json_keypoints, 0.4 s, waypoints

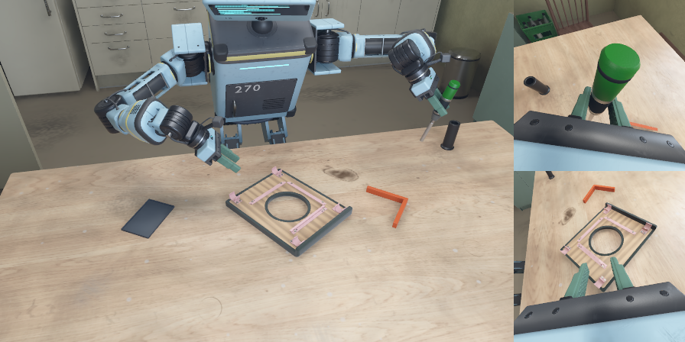R 523 -159 181, 7 72 -69, 100 -9 0, 40. L 485 496 265, 41 57 -72, 79 -62 -4, 31. Base. Camera 1480 -264 876, -79 14 -60, 18 98 -1
{"right": {"points": [514.5, -244.6, 264.2, 492.8, -155.9, 180.8, 552.5, -161.3, 181.0]}, "left": {"points": [435.6, 427.8, 351.1, 504.5, 480.2, 264.2, 464.6, 511.5, 266.3]}, "base": [0.0, 0.0, 0.000]}

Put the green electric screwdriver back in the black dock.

{"right": {"points": [514.2, -244.5, 264.5, 492.5, -155.9, 180.9, 552.2, -161.4, 181.2]}, "left": {"points": [360.0, 530.1, 351.6, 394.1, 618.9, 277.6, 374.9, 624.5, 278.3]}, "base": [-0.1, -0.1, 0.000]}
